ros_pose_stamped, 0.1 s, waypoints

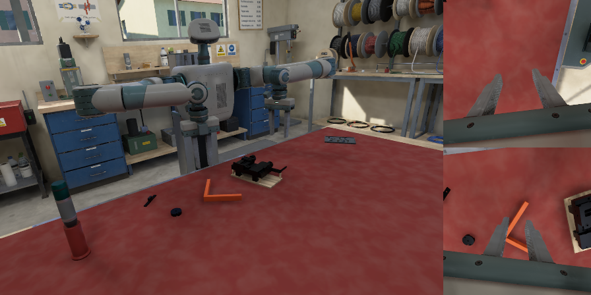R 488 -295 106, 0 1 -100, 25 97 1, 33. L 442 143 109, 0 0 -100, -97 -24 0, 62. Base. Camera 1245 -705 481, -79 51 -35, 57 82 -7
right_pose: {position: {x: 0.4882, y: -0.2952, z: 0.1059}, orientation: {x: 0.124, y: 0.992, z: 0.003, w: 0.001}}
right_gripper: {position: 0.0333}
left_pose: {position: {x: 0.4417, y: 0.1432, z: 0.1091}, orientation: {x: -0.788, y: 0.616, z: -0.001, w: 0.002}}
left_gripper: {position: 0.0617}
base: {forward: 0.0000, left: 0.0000, turn_left: 0.000}

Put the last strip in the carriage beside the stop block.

right_pose: {position: {x: 0.4687, y: -0.3775, z: 0.1060}, orientation: {x: 0.239, y: 0.971, z: 0.001, w: -0.002}}
left_pose: {position: {x: 0.4417, y: 0.1433, z: 0.1085}, orientation: {x: -0.787, y: 0.616, z: 0.001, w: 0.001}}
base: {forward: 0.0003, left: 0.0000, turn_left: 0.000}
